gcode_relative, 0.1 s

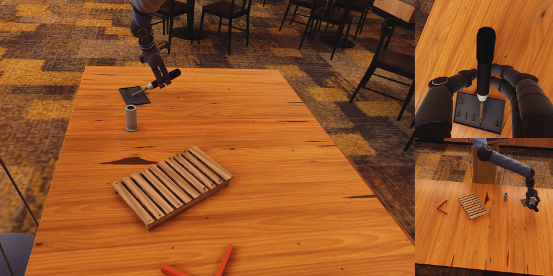R 803 207 71, 39 15 -91, 0 -99 -16, 23, tips 0 -23 176, 15 22 178, -15 22 178. Base. Camera 274 -962 708, 46 67 -58, 86 -50 10

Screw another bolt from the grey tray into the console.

G91 G1 X-2.2 Y0.0 Z-0.1 A0.0 B0.0 C0.0 S8.3
